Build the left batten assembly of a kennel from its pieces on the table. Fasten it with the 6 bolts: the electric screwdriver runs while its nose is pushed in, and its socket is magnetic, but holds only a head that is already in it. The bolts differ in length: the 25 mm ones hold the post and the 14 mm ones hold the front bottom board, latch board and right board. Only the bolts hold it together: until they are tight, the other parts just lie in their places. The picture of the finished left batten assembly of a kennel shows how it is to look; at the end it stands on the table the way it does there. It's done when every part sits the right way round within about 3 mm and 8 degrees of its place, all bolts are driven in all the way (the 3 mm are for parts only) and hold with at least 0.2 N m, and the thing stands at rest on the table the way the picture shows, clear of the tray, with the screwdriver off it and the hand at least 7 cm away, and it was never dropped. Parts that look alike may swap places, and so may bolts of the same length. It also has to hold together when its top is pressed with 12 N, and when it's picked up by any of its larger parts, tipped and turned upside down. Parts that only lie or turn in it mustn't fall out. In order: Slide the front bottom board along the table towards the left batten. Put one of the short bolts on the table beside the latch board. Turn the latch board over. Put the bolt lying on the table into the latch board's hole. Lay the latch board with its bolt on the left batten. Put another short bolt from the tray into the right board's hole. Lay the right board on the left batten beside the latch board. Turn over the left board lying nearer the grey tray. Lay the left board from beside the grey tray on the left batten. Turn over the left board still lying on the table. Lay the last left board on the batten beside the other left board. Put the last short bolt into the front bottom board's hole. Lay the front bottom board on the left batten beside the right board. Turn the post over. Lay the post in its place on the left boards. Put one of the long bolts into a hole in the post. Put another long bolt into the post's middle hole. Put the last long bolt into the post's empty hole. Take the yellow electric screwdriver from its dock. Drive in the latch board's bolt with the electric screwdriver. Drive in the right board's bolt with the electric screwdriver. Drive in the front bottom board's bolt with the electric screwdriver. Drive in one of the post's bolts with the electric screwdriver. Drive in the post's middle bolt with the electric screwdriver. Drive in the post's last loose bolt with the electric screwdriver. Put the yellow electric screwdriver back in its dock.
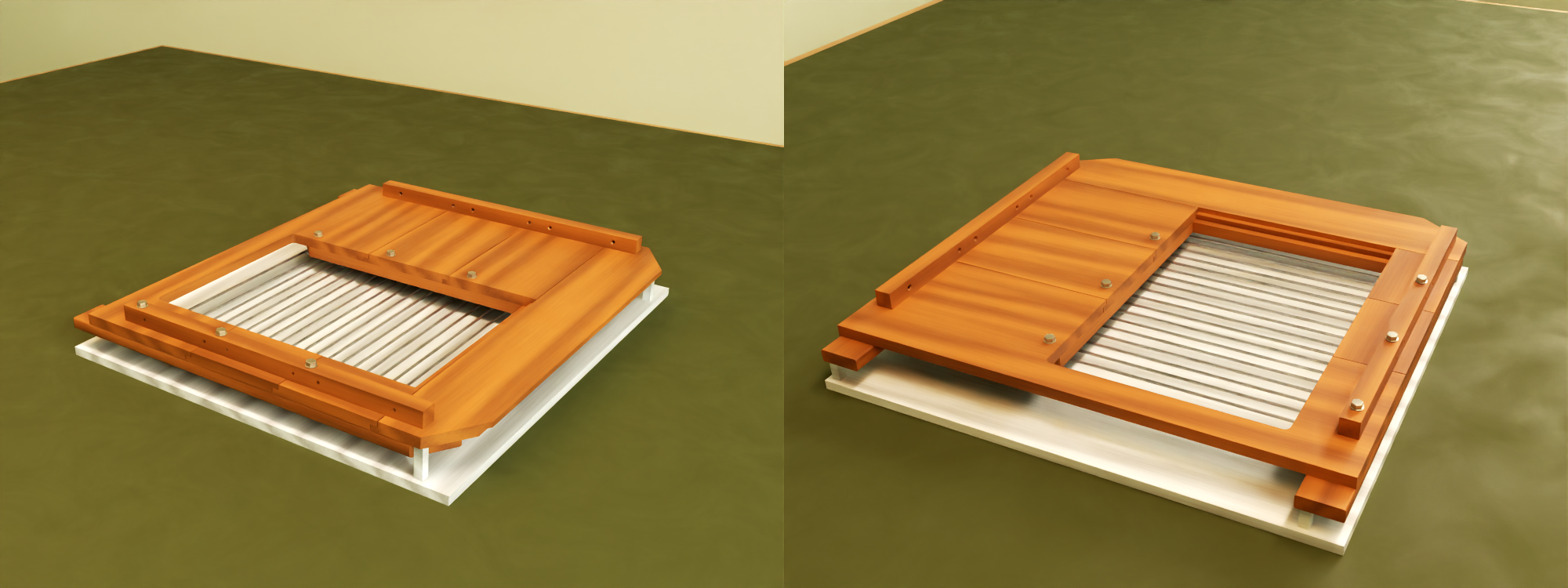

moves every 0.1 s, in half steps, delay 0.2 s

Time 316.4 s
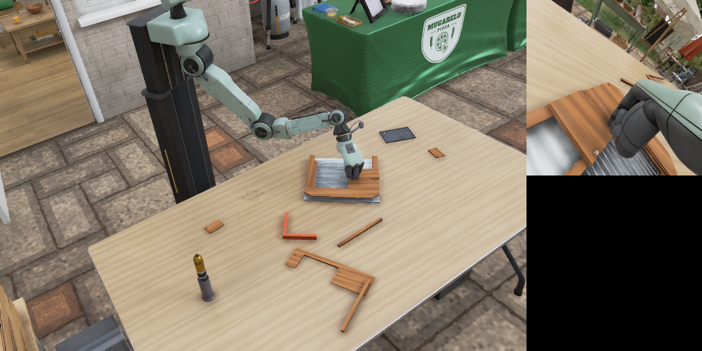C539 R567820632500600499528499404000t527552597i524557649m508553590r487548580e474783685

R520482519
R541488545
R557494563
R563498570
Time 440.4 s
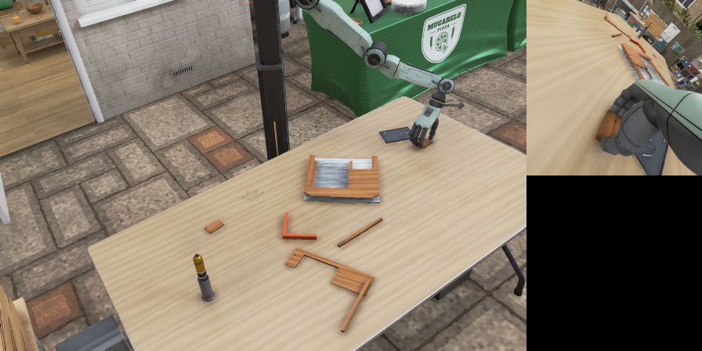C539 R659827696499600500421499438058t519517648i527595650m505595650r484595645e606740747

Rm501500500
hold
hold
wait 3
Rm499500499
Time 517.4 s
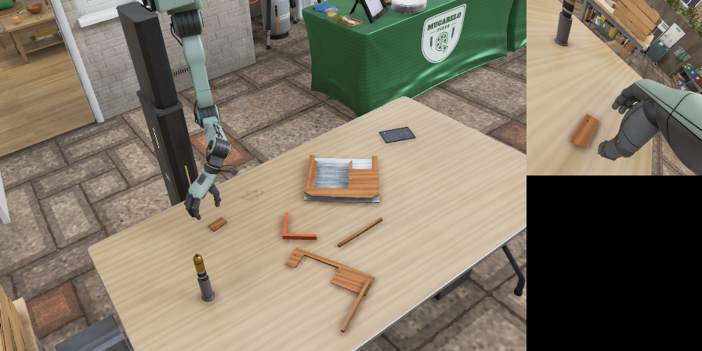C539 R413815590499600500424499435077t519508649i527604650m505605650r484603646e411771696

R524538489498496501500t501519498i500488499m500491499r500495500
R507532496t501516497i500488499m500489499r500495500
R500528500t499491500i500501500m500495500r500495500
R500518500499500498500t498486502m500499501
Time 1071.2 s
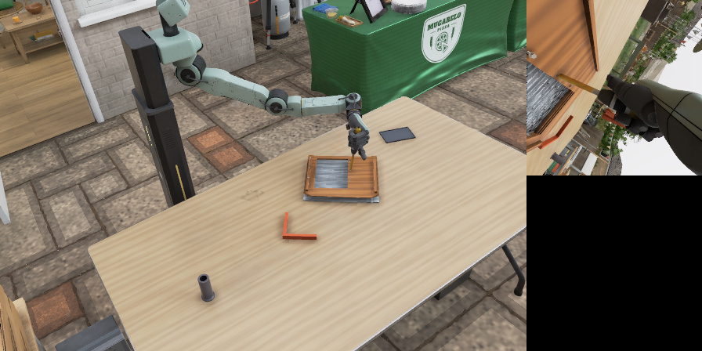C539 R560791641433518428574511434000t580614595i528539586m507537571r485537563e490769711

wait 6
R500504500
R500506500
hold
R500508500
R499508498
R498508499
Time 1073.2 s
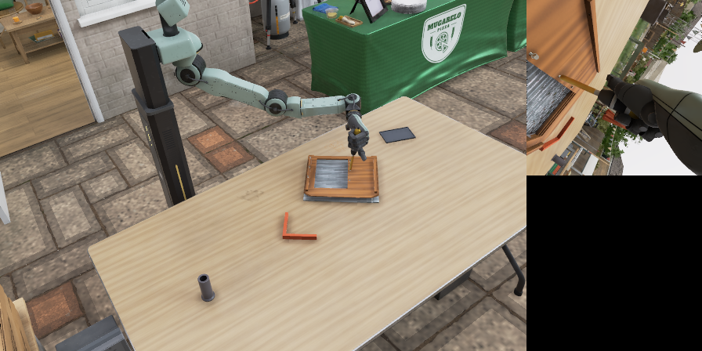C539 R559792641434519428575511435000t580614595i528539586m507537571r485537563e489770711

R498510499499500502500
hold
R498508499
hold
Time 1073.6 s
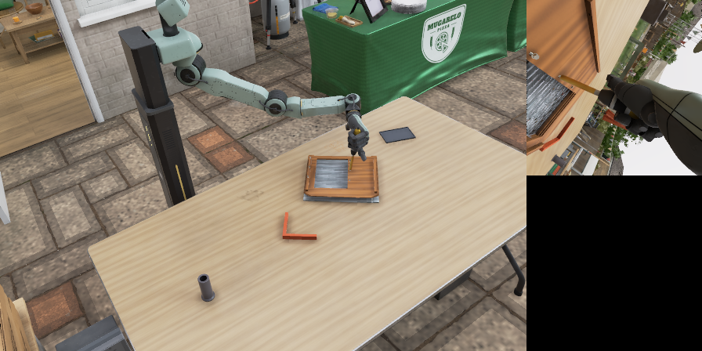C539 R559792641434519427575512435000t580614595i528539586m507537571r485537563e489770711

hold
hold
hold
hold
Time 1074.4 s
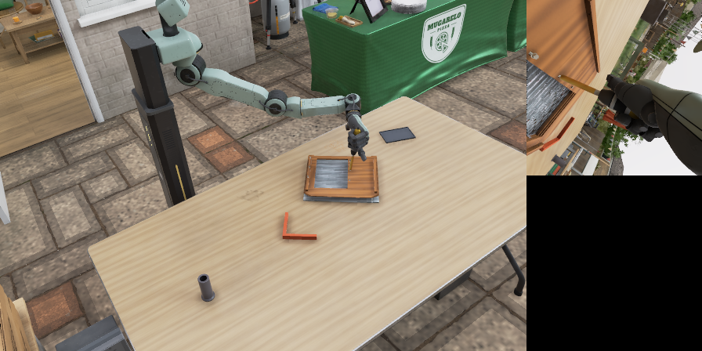C539 R559792641434519427575512435000t580614595i528539586m507537571r485537563e489770711

R498506499
R500504500
R499502502
R498500501
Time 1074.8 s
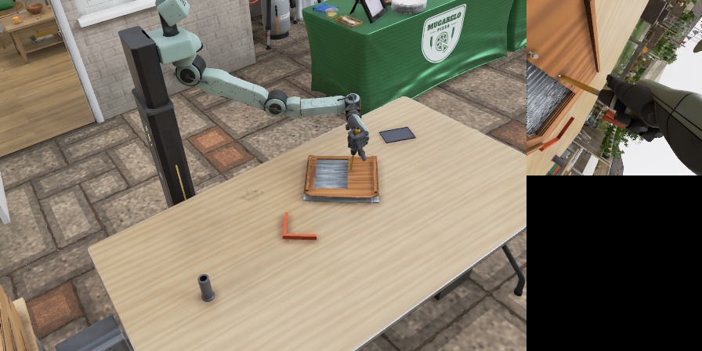C539 R559792641434519428575512435000t580614595i528539586m507537571r485537563e489770711

R498500501
R498500501
hold
hold
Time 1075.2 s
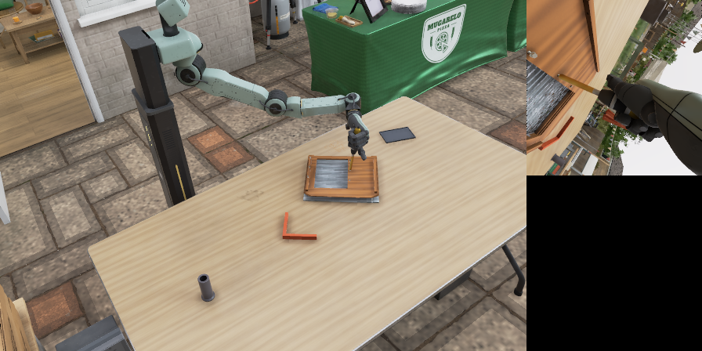C539 R560791641434519428575512435000t580614595i528539586m507537571r485537563e489770711

hold
hold
R499502498
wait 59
R498506501
R498510501
R498510499
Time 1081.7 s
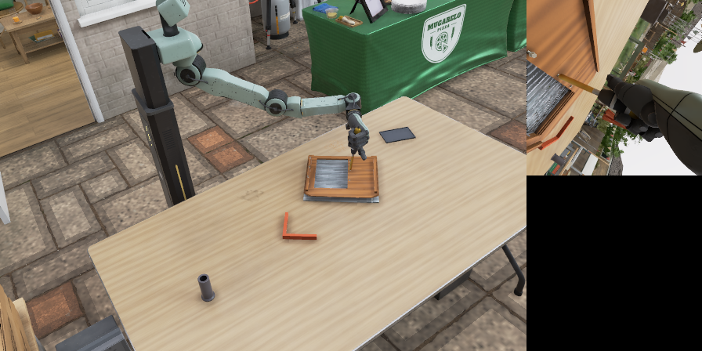C539 R560791641434519428575512435000t580614595i528539586m507537571r485537563e489770711

R499510498
R499512498
hold
R498512499
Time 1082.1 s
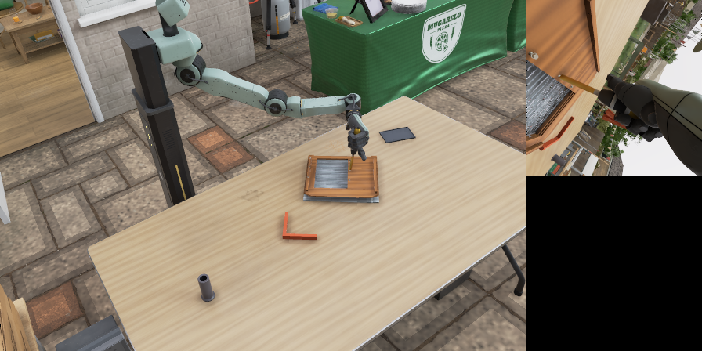C539 R559792641434519428575511435000t580614595i528539586m507537571r485537563e489770711

hold
R498514499
hold
hold
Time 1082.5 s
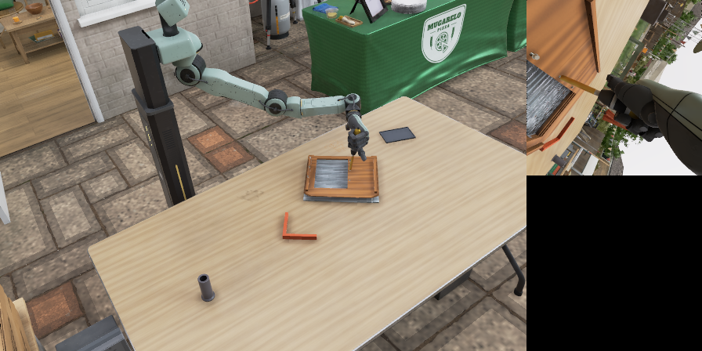C539 R559792641434519427575512435000t580614595i528539586m507537570r485537563e489770711

hold
R498516499
Rr500502497
hold
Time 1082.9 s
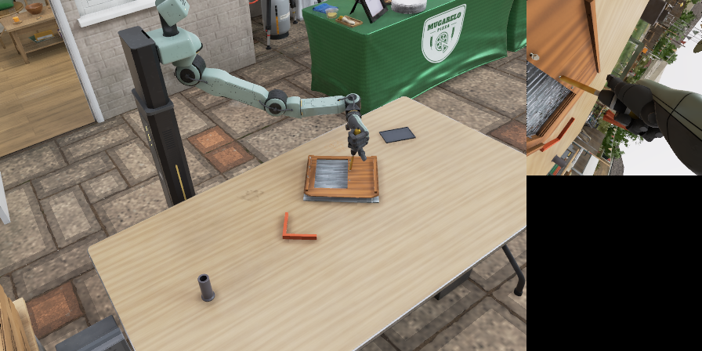C539 R560792641434520428575512435000t580614595i528539586m506537570r485537563e489770711

R498514501
hold
hold
R498516499
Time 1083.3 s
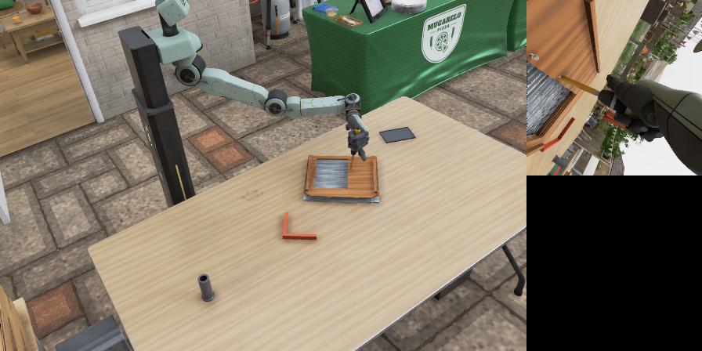C539 R560792641434520428575512435000t580614595i528538586m506537570r485537563e489770710

hold
hold
hold
hold
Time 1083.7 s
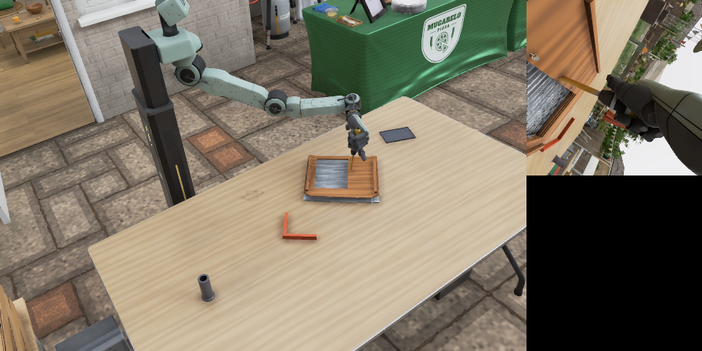C539 R560792641434520427575511435000t580614595i528538586m506537570r485537562e489770711

hold
hold
hold
hold
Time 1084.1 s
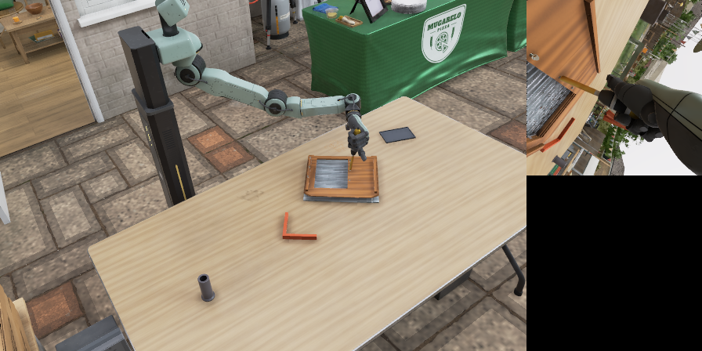C539 R560792641434520428575512435000t580614595i528538586m506537570r485537562e489770710

hold
hold
hold
hold
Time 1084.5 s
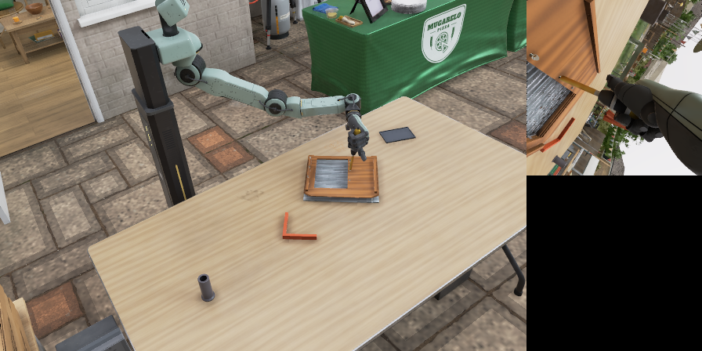C539 R560792641434520428575511435000t580614595i528539586m506537570r485537563e489770710

hold
hold
hold
hold
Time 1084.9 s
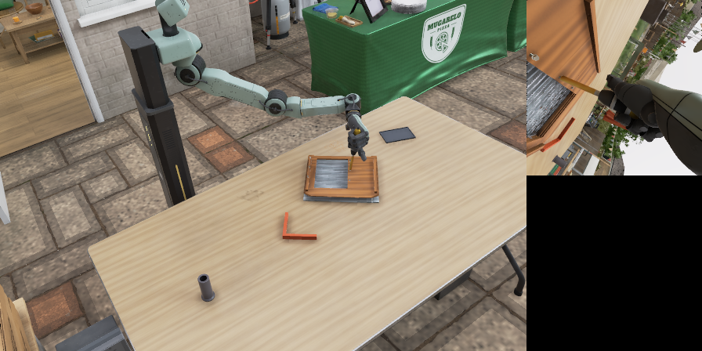C539 R560792641434520428575511435000t580614595i528539586m506537570r485537563e489770711

hold
hold
hold
hold
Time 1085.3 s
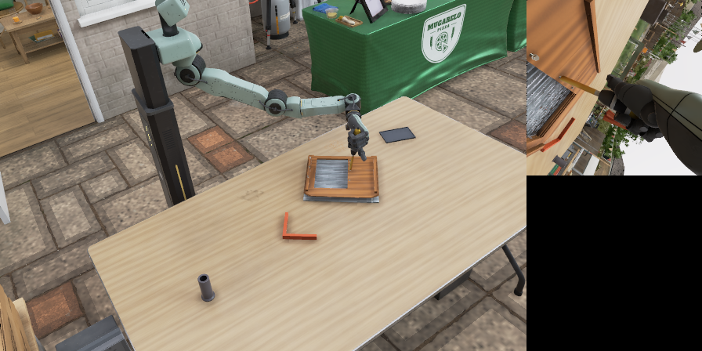C539 R560792641434520428575511435000t580614595i528539586m506537570r485537563e489770710

R498514499
hold
hold
hold
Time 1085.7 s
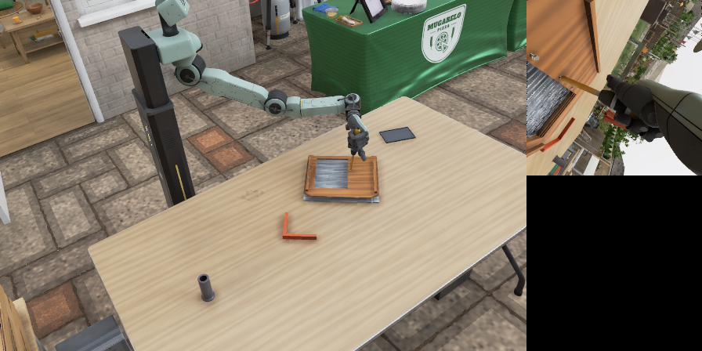C539 R559792641434520428575511435000t580614595i528539586m506537570r485537562e489770710

hold
Rr500502497
hold
hold
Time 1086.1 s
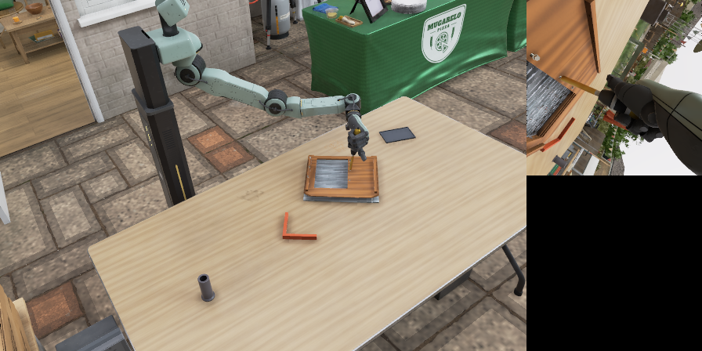C539 R559792641434520428575512435000t580614595i528539586m506537570r485537562e489770711

R498512499
R498508501
R498504501
R498500501
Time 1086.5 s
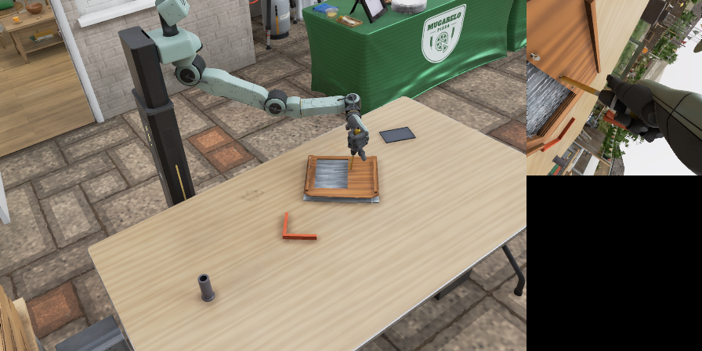C539 R560792641434520428575512435000t580614595i528538586m506537570r485536562e489770711

R498500501
R498500501
hold
R498502499
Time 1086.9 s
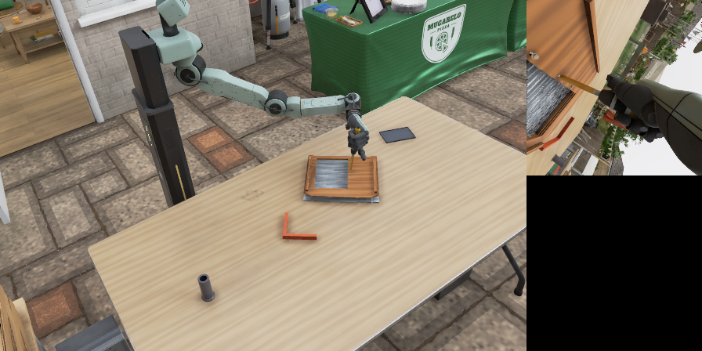C539 R560791641434519428575512435000t580614595i528538586m507537570r485536562e489770711

hold
hold
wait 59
R499504498
R499506498
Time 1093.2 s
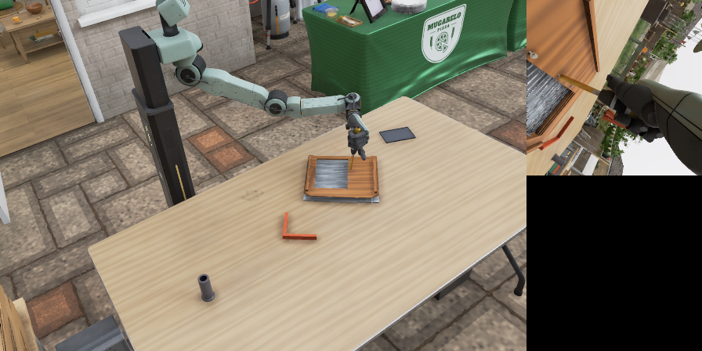C539 R559791641434519428575512435000t580614595i528538586m507537570r485536562e489770711

R498508499
R498508499
R498508499
R498510499
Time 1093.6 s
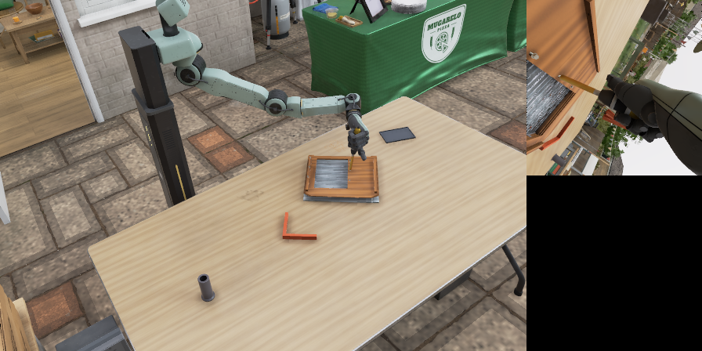C539 R559792641434519428575512435000t580614595i528538586m507537570r485536562e489770711

R497510497
R495510497500500500500
R490510494499502498500
R490512494499502498500
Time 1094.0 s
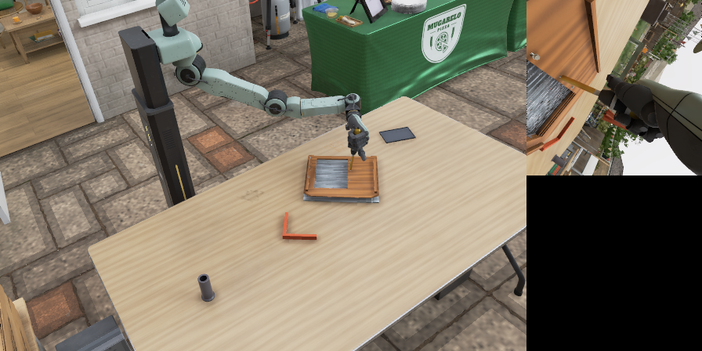C539 R559792641434520427575512435000t580614595i528539586m506537570r485536562e489770711

R490512494499502498500
R490512494499500498500
R490512494
R488512495498502501500
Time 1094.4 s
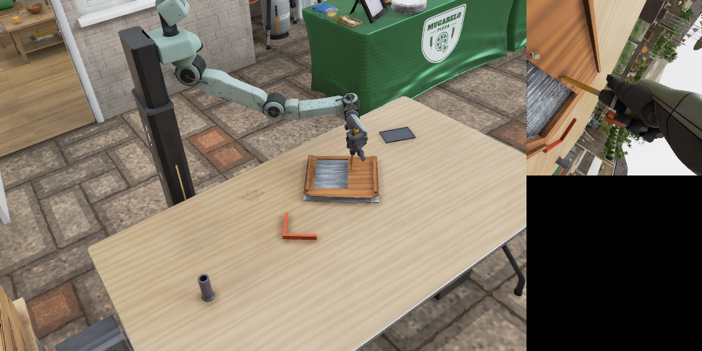C539 R558792640435524428575510435000t580614595i528539586m506537571r485536562e487774710

R488512493499504498500
R488512493
R488512493498502501500
R488512493498502501500
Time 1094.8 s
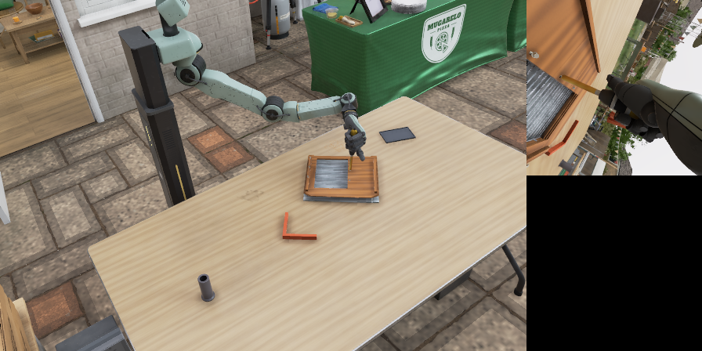C539 R557793640436527428576509435000t580614595i528539586m506537570r485536562e485777710

R488512493499500502500
R488512493499500502500
R488512493499502502500
R488512493499500502500
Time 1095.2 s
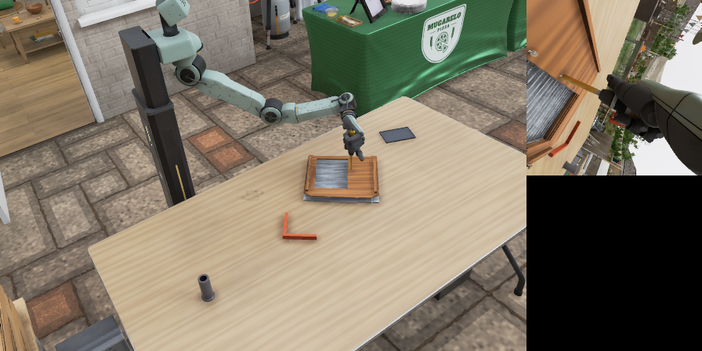C539 R555793639437531429576507435000t580615594i528539586m506537570r485536562e483780709

R488512493497500503500
hold
R492512494
hold
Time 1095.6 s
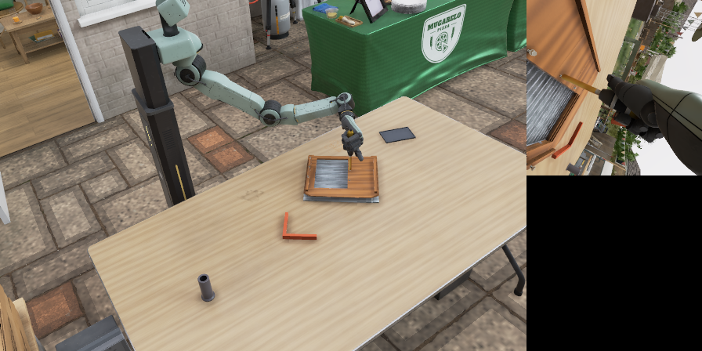C539 R554794638438534430576505435000t580615594i528539586m506537570r485536562e482782709

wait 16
R493514496
R493514496496500507500
hold
R495512495
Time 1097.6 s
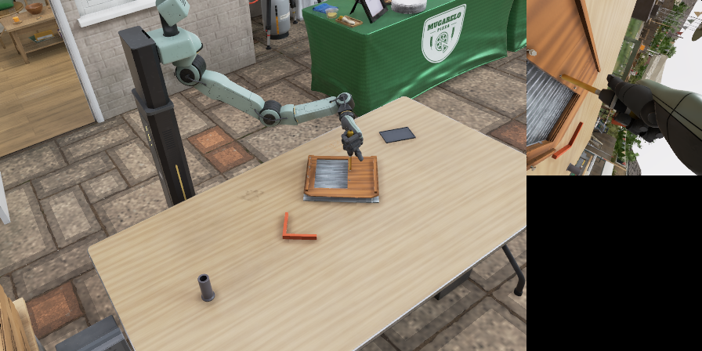C539 R554794638438534430576505435000t580615594i528539586m506537570r485536562e481782709

R495512495496500507500
R495514495
hold
R495512495496502507500
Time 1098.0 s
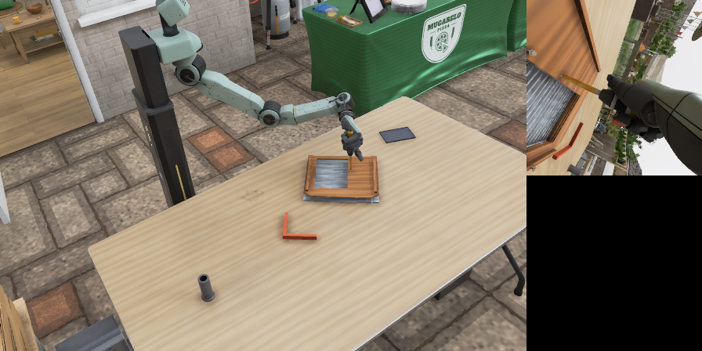C539 R554794638438535430576505435000t580615594i528539586m506537570r485536562e481783709

hold
R496514495495500505500
hold
hold
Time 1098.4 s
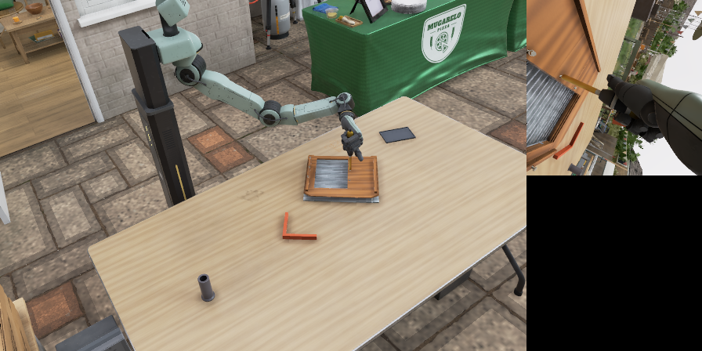C539 R554794638438536430576505435000t580615594i528539586m506537570r485536562e481782709

R497512497497502505500
hold
R497514497r500503497
hold
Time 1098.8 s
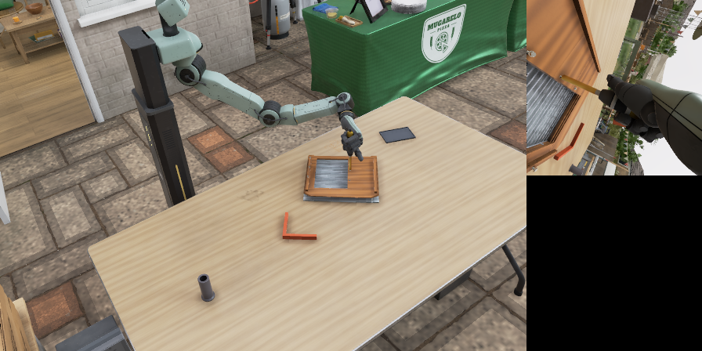C539 R554794638438536430576505435000t580614594i528539586m506537570r485536562e481782709

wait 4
R497512497
hold
hold
hold
R497514497
hold
hold
R497512497
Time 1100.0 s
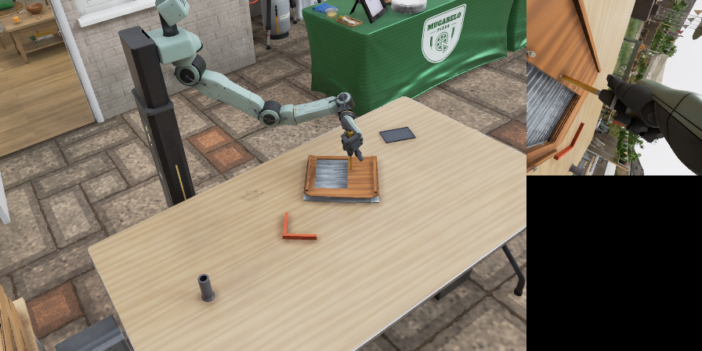C539 R554794638438536430576505435000t580614594i528539586m506537570r485536562e481782709

hold
R497514497
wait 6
R497512497495500505500
hold
hold
R498510499
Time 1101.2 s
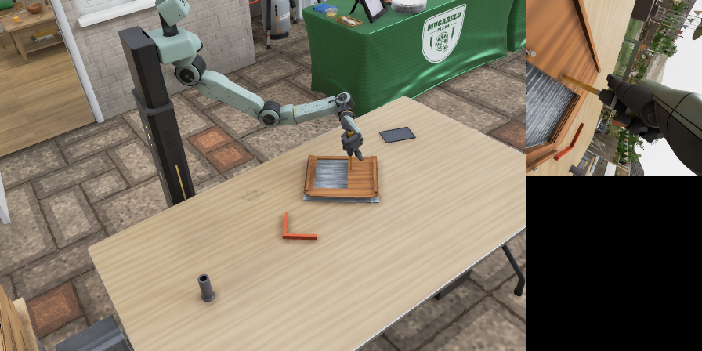C539 R554794638438537430576505435000t580614594i528539586m506537570r485536562e481782709

R498506499
R499502498
R500500500
R498500499
R498500499
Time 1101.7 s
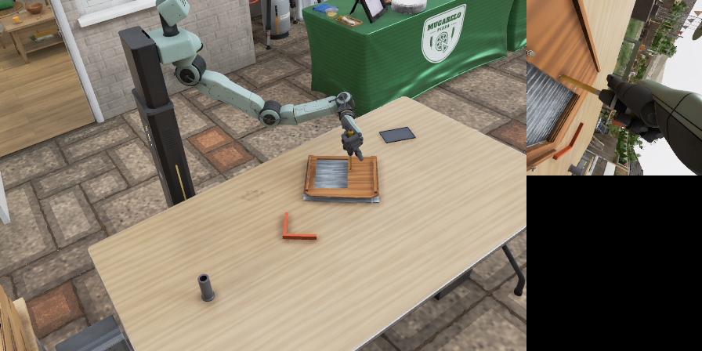C539 R554793638438536430576505435000t580614594i528539586m506537570r485536562e481782709

hold
hold
hold
hold
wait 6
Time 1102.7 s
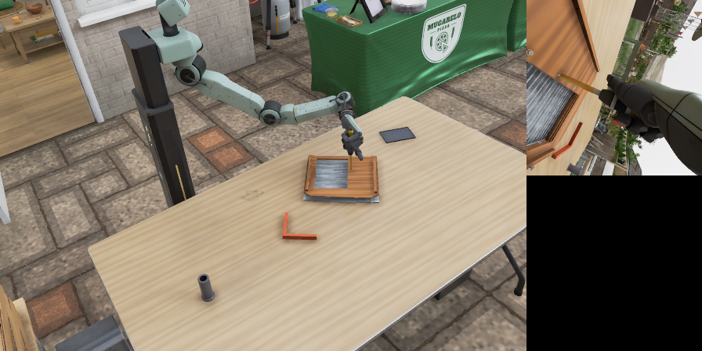C539 R554793638438535430576505435000t580614594i528539586m507537570r485536562e482782709

hold
hold
hold
hold
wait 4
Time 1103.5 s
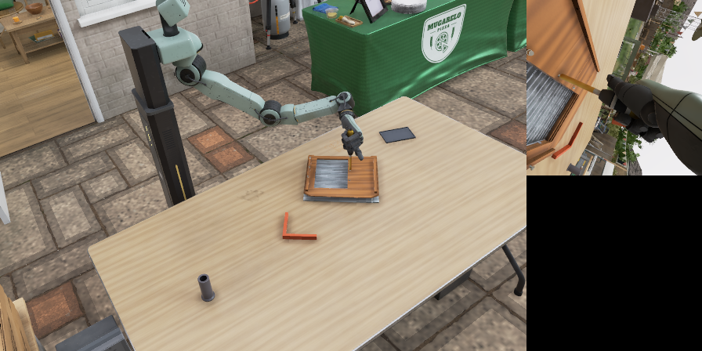C539 R554793638438535430576505435000t580614594i528539586m507537570r485536562e482782709

hold
hold
hold
hold
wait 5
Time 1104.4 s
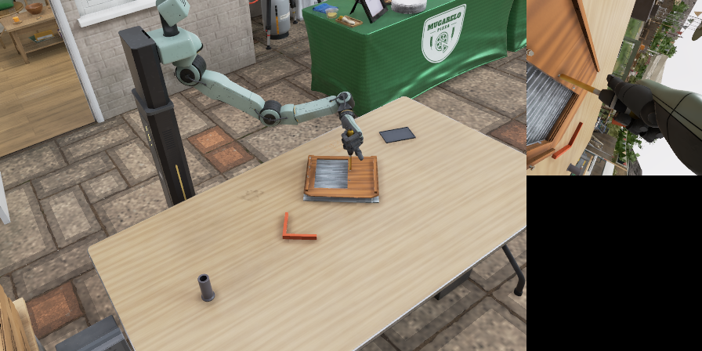C539 R554793638438535430576505435000t580614594i528539586m507537570r485536562e482782709

hold
hold
hold
hold
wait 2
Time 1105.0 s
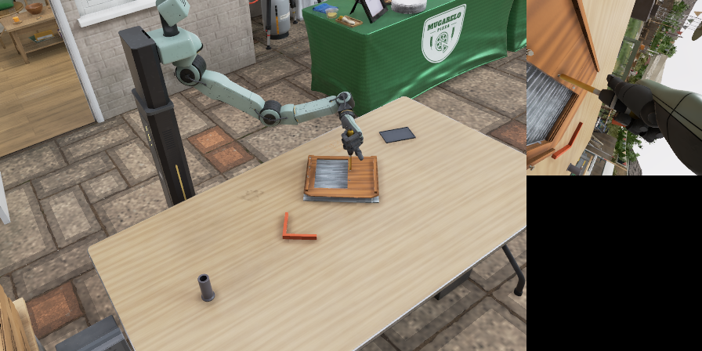C539 R554793638438535430576505435000t580614594i528539586m507537570r485536562e482782709

hold
hold
hold
hold
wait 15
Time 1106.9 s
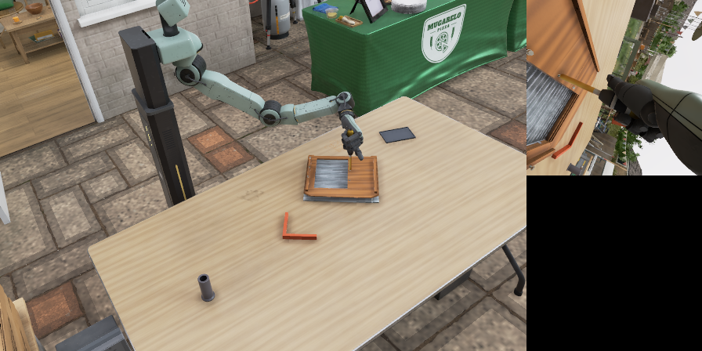C539 R554793638438535430576505435000t580614594i528539586m507537570r485536562e482782709

hold
hold
hold
hold
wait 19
